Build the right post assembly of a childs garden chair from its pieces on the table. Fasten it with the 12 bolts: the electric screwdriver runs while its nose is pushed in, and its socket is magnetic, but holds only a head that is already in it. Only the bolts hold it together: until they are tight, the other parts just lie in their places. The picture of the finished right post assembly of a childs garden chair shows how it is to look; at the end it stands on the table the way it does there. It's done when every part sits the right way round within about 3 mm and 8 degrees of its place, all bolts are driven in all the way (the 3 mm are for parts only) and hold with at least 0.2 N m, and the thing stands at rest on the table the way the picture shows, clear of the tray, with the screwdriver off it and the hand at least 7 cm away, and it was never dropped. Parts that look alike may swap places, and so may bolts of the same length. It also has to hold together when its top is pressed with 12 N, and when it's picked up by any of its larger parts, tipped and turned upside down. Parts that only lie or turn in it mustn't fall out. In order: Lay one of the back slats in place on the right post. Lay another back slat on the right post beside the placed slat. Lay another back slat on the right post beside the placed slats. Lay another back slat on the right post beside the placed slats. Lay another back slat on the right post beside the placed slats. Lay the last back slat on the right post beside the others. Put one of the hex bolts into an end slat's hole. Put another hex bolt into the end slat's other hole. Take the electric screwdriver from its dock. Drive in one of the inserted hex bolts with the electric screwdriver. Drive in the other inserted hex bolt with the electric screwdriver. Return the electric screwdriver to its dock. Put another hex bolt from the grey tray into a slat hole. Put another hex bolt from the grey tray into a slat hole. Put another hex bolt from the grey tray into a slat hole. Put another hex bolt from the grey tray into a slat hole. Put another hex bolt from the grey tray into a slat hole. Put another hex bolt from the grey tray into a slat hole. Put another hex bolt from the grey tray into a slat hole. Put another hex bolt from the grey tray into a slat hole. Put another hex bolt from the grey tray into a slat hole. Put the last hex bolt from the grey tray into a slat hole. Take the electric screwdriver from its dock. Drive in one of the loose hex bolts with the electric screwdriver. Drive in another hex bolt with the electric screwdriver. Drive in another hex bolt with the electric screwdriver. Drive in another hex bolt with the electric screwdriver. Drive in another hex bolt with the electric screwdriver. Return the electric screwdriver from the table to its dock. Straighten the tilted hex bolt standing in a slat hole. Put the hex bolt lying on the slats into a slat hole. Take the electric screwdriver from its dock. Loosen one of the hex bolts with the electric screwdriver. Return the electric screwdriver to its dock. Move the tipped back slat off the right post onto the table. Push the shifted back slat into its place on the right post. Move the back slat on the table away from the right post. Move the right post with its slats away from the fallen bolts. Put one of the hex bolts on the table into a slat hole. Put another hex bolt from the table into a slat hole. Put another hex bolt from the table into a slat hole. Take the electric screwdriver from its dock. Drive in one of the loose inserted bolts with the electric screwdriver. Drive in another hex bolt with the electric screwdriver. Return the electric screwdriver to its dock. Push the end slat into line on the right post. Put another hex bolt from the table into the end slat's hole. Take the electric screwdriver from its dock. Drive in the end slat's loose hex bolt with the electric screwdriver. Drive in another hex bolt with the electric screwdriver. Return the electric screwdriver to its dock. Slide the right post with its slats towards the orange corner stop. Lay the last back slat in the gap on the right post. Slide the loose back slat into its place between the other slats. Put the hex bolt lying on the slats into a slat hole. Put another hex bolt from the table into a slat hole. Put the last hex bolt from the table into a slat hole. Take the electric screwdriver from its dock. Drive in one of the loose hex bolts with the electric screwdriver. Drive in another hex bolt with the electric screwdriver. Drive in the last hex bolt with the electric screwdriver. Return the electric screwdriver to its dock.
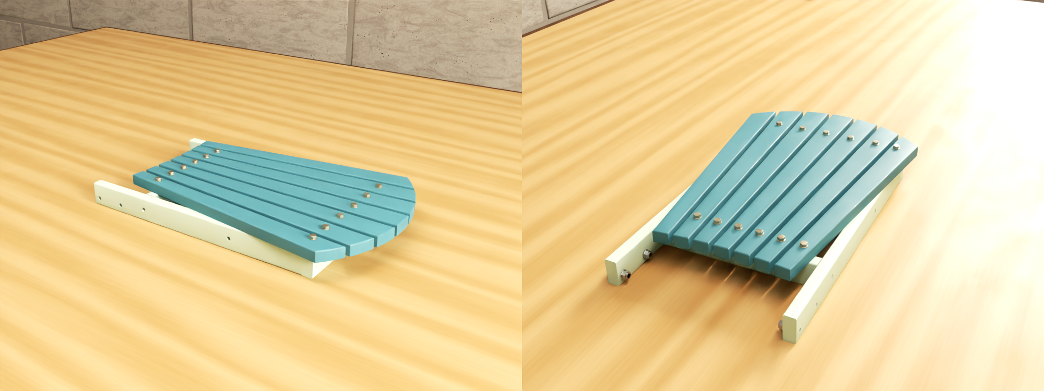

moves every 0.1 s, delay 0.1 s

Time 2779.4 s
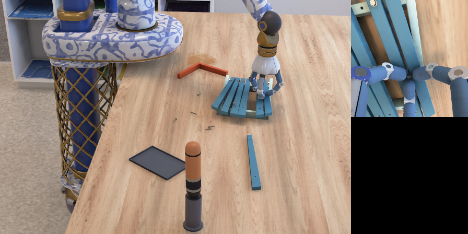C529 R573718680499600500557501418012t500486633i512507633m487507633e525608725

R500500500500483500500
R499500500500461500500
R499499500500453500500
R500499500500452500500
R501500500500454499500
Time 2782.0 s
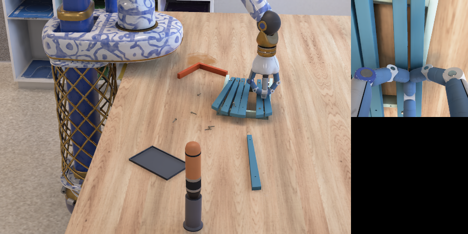C529 R573718680500600500581500442000t500492633i507504633m493504633e523607724

R500493500
R500490500
R500488500i493496494
R500488500
R499488503
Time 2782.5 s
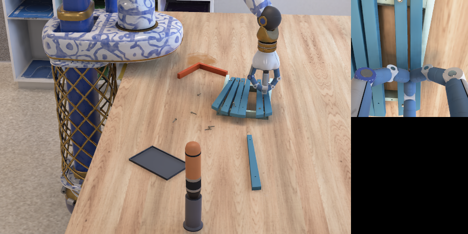C529 R573714680500600500581500442000t500492633i507504633m493504633e522605725

R497488508500501500500
R494491517500502500500
R492495525500503500500
R491499531501503501500
R490500532501504501500
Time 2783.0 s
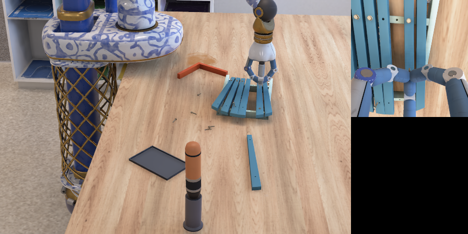C529 R569710690500600500579500439000t500492633i507504633m493504633e520596731

R489500530500504500500
R490500528500503500500
R492500524501502501500
R494501520501502501500
R495503514
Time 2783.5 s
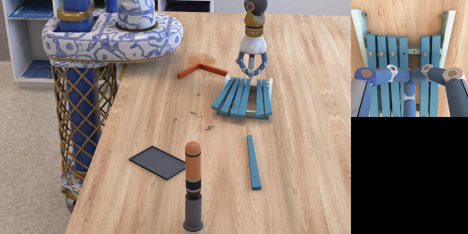C529 R564710703499600500576500435000t500492633i507504633m493504633e518590738

R498505508500501500500
R499506504
hold
hold
hold
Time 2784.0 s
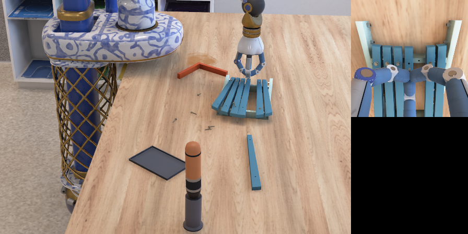C529 R563712706499600500575500434000t500492633i507504633m493504633e518590739

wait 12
Rm507495494
hold
hold
Ri494496495
hold
hold
hold
hold
hold
R500501503
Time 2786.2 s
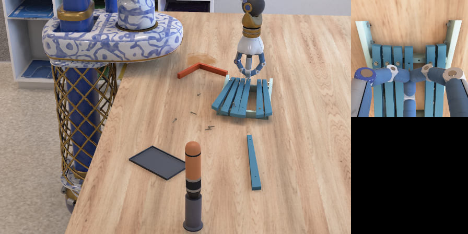C529 R563712706499600500575500434000t500492633i507504633m493504633e518590739

R500502505
R501502505
R500502502
R500502501
R500502500
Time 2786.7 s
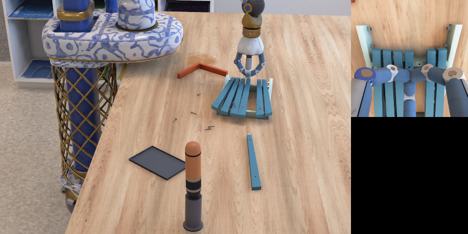C529 R563713707499600500575500434000t500492633i507504633m493504633e519590739

Rm507496494
R500501500
hold
R500501501
R500502500
hold
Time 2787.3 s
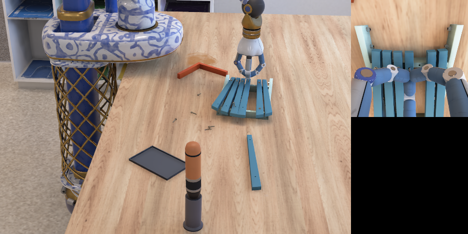C529 R563714707499600500575500434000t500492633i507504633m493504633e519590739

R500500500
hold
hold
hold
hold
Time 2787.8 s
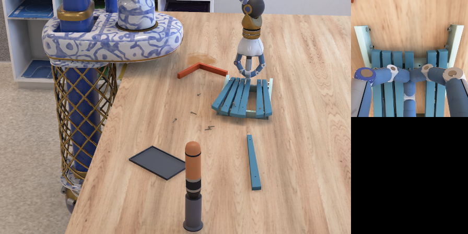C529 R563714707499600500575500434000t500492633i507504633m493504633e519590739

hold
hold
hold
hold
hold
hold
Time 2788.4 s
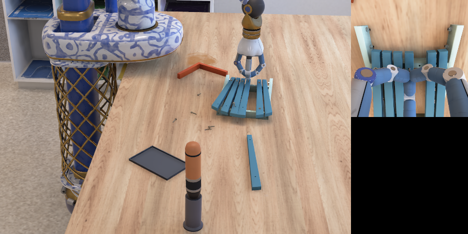C529 R563714707499600500575500434000t500492633i507504633m493504633e519590739

hold
hold
hold
hold
hold
